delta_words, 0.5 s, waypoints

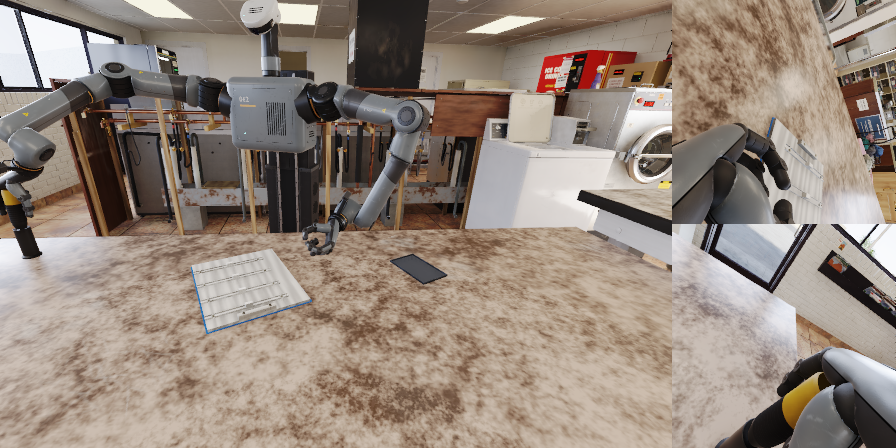R -933 338 860, -4 100 -2, -98 -4 18, 62, tips 17 8 123, 27 86 125, 6 87 124, -13 40 66. L -85 393 808, -90 -5 -43, -33 -59 74, 1, tips 17 -34 108, 25 -59 109, 6 -44 75, -13 -40 66. Base. Camera 1245, 1 38 92, 100 -2 0

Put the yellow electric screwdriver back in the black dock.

R right 2 up 46 away 1 open 17t500491500i501509500m500509500r500500500 L right 0 tipaway 0t500500500i500500500m500500500r500500500
